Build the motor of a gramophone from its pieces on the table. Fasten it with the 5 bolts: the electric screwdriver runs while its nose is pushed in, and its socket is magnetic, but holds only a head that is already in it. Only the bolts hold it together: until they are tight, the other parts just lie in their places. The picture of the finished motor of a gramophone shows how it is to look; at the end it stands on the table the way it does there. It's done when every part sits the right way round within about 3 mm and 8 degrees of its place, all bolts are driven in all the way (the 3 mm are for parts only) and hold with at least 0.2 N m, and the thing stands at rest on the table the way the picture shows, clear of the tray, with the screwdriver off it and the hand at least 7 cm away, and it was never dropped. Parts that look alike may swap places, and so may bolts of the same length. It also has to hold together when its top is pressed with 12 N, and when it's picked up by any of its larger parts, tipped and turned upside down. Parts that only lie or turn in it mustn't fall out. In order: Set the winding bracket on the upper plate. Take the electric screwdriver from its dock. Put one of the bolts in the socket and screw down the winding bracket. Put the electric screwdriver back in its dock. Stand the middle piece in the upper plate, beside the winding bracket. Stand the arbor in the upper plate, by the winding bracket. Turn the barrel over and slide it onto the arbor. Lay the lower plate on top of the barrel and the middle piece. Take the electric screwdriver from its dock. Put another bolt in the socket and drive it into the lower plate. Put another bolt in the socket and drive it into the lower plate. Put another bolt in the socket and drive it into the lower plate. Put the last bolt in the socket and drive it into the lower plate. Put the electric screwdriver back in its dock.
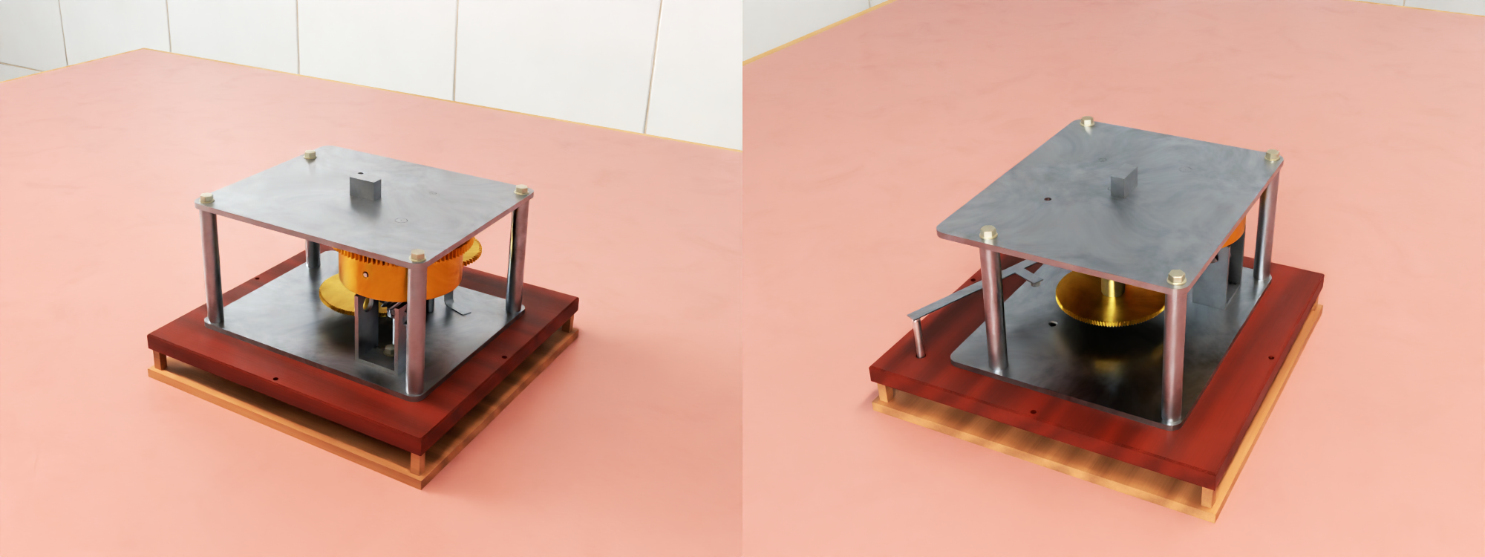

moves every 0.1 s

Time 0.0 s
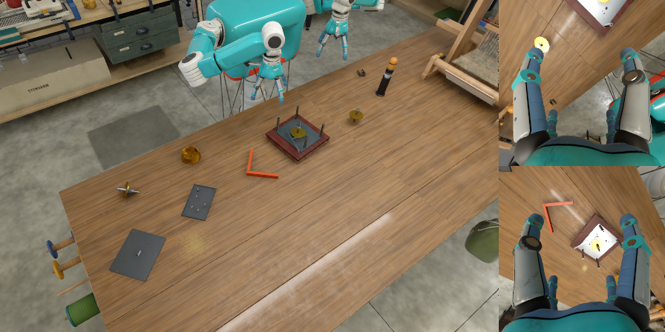C552 R522692484500600500584500555126t500427623i572500623m500572623r428500623e457670486 L586684540500600500416500446126t500573623i573500623m500427623r427500623e631657591

R499499501 L499499501
hold
hold
hold
R500498501
hold
L500498501
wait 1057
R498499501 L499499500 B500500496
R493499500500501500500 L496499497500501500500 B500500483
R483498499500504500500 L489499491500504500500 B500500465
R472498499500506500500 L483498486500506500500 B500499452
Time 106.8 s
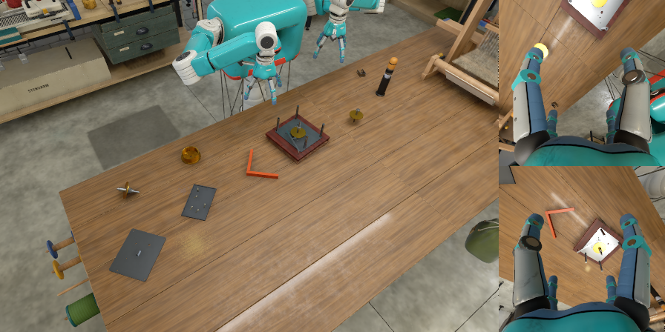C552 R512692484500600500588500548126t500427623i572500623m500572623r428500623e447670489 L581684535500600500412500452126t500573623i573500623m500427623r427500623e628657583

R473499500500505500500 L483498487500505499500 B500497451
R486499500500503500500 L490499493 B500495460
R501498499500499500500 L500499501 B500493476
R515498497500496500500 L509498508499497501500
R521498498500495500500 L513498512499494501500
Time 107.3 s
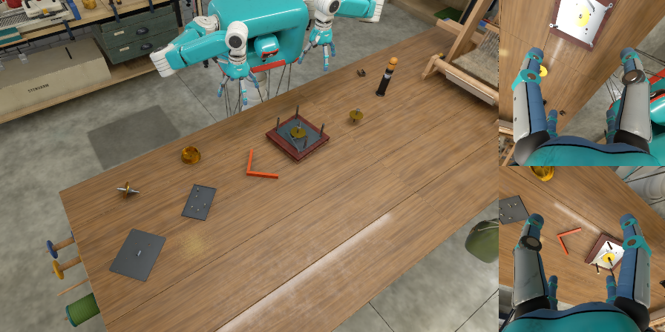C552 R494692485500600501593499536126t500427623i572500623m500572623r428500623e431670499 L570684526500600500406500465126t500573623i573500623m500427623r427500623e623657568

R517498499500496500500 L511498510500495500500
R509498499500498500500 L506498505
R504499499 L502499503500499500500
R502499501499499500500
hold
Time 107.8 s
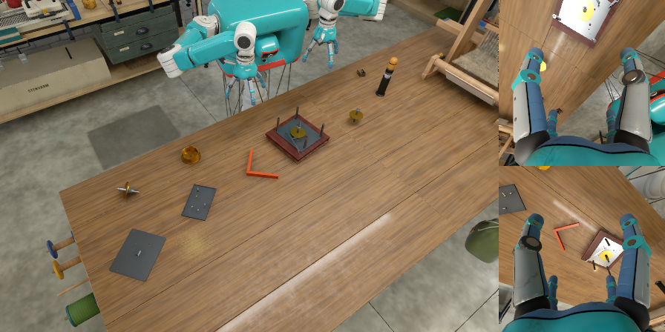C552 R500692485500600500592500540126t500427623i572500623m500572623r428500623e436670498 L573684529500600500408500461126t500573623i573500623m500427623r427500623e626657571

hold
hold
hold
B500500500
hold
